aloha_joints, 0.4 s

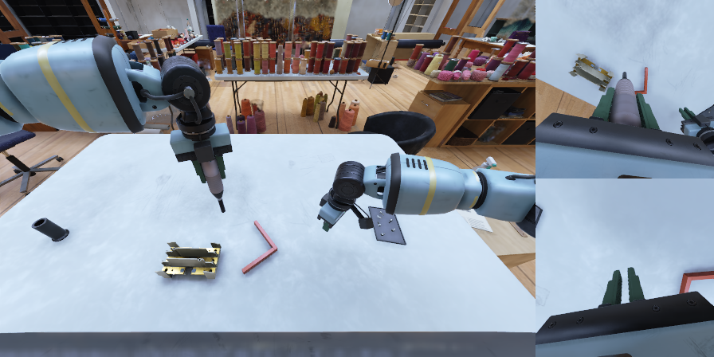R joints 106 41 -105 104 82 -73 21, 470 -195 91, 0 1 -100, -68 73 1, 12. L joints 132 32 -103 100 -74 86 -96, 487 135 300, 0 0 -100, 32 -95 0, 36. Torso joints 449. Base. Head 0 45. Camera 170 0 605, 71 0 -71, 0 -100 0
[2.299, 0.551, -1.789, 1.738, -1.285, 1.496, -1.670, 0.33, 1.853, 0.716, -1.832, 1.812, 1.425, -1.274, 0.375, 0.11, 0.449, 0.000, 0.000, 0.000, -0.001, 0.786]

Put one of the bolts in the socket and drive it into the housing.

[2.337, 0.490, -1.793, 1.720, -1.251, 1.484, -1.634, 0.00, 1.869, 0.850, -1.852, 1.813, 1.422, -1.250, 0.767, 0.11, 0.444, 0.000, 0.000, 0.000, -0.002, 0.787]
